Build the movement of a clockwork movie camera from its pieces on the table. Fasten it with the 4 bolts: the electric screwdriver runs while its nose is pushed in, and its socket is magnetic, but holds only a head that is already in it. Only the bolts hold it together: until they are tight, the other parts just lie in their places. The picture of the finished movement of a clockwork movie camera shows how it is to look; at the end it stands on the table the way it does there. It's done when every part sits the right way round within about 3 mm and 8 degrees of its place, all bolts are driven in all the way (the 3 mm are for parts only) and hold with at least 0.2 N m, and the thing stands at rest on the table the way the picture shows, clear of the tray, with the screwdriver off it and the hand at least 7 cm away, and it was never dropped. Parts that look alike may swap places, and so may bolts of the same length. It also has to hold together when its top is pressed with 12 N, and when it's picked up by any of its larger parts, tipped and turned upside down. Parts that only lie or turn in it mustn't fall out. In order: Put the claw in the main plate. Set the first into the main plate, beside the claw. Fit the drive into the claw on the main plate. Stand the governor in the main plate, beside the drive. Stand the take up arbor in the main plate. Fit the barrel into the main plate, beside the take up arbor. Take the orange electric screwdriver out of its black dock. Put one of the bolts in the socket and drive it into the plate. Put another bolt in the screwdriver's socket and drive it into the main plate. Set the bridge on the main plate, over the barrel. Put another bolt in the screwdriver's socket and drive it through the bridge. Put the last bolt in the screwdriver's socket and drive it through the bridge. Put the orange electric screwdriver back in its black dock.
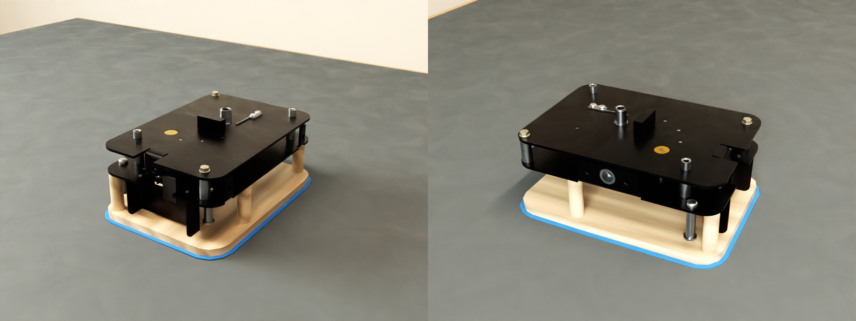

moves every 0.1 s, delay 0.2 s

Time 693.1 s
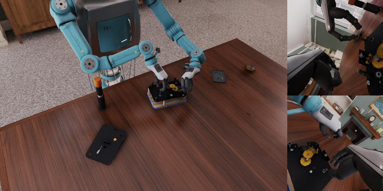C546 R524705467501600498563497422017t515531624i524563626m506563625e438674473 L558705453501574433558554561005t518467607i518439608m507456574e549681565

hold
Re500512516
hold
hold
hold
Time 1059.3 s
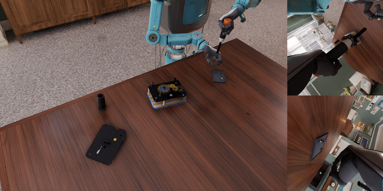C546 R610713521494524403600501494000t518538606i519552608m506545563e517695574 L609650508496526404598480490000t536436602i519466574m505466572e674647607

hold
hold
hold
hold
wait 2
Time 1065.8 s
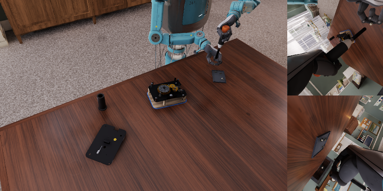C546 R609712521485523404599506486000t518538606i519551608m506545563e522696576 L612662509513526404598480508000t536436602i519466574m506466572e672657610

L501509500
Rt500504499 L500508501
L500504500
R500499501
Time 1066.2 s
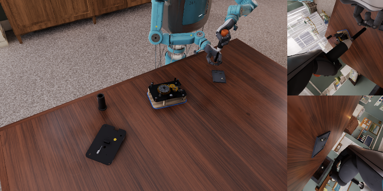C546 R609712521485523404599506486000t518538606i519551608m506545563e522696576 L613667509515527405597480510000t536436602i519466574m506466572e671660612

Ri501496497 Lm500492479
hold
Re502504518 Le502496500
hold
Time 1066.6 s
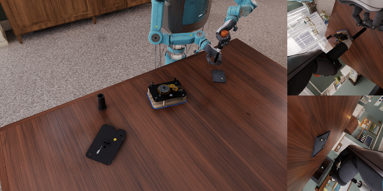C546 R609712521485523404599506486000t518538607i519551608m506545563e522696576 L613667508515527405597480510000t536436602i519466574m505466572e670660611

L500499501
hold
R500500499
hold
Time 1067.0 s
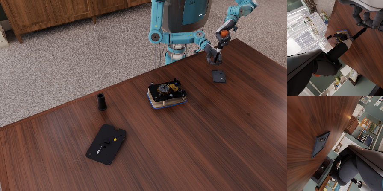C546 R609712521485523404599506486000t518538607i519551608m506545563e522697581 L613667508515527405597480510000t536436602i519466574m505466572e671660611

hold
hold
hold
hold
hold
hold
hold
hold
hold
Li502488480m501492479
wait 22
Rt500504498i501496498
R500499500500499501500
R500498500501498501500
R500497500501498500500
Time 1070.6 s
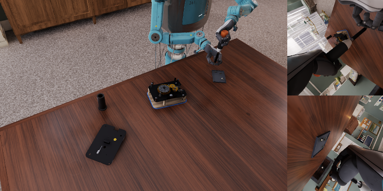C546 R609712521485523404599506486000t518538607i520551608m506545563e522697580 L613667509515527405597480510000t536436602i519466574m505466572e671660611

R500498500500498500500
R500498500
hold
R500498500
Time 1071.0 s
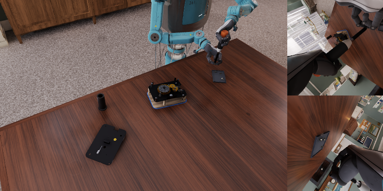C546 R609711521487523404599507489000t518538607i520551608m506545563e521697579 L613667509515527405597480510000t536436602i519466574m505466572e671660611

hold
R500499500
R500499500
hold
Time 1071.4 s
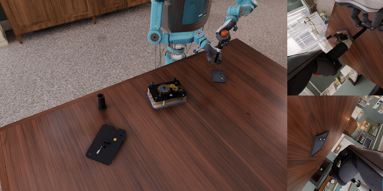C546 R609711521488523404599507489000t518538607i520551608m506545563e521697579 L613667509515527405597480510000t536436602i519466574m505466572e671660611

R500499500
hold
R500500501
hold
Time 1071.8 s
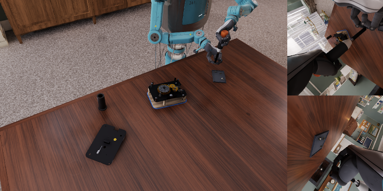C546 R609710521488523404599507489000t518538607i520551608m506545563e521697579 L613667508515527405597480510000t536436602i519466574m505466572e671660611

hold
R499500500
hold
R500500499
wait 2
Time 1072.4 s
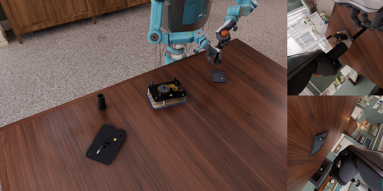C546 R609710521488523404599507489000t518538607i520551608m506545563e521697579 L613667509515527405597480510000t536436602i519466574m505466572e671660611

hold
hold
R500500501
R500501501
R500502500
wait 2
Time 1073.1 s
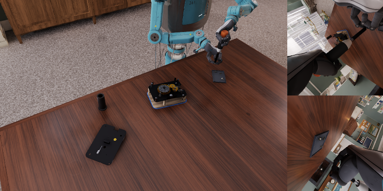C546 R609711521488523404599507489000t517538607i520551608m506545563e521697579 L613667509515527405597480510000t536436602i519466574m505466572e671660612

hold
hold
hold
hold
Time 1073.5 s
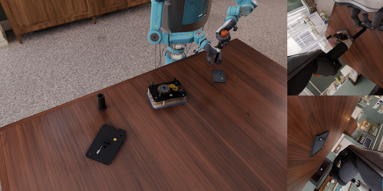C546 R609711521488523404599507489000t517538607i520551608m506545563e521697579 L613667509515526405597480510000t536436602i519466574m505466572e671660612

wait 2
Re512508550
hold
R498501502i500497498
Rt500502499i500498499 Li502488481
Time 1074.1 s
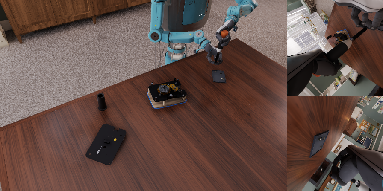C546 R609711521487524404599507489000t517538607i520551608m506545563e524699592 L613667509515526405597479510000t536436602i519466574m505466572e671660611

Rt500499500i501500500
Ri500501500
Rt500498500i500502500
Rt500497500i499503500
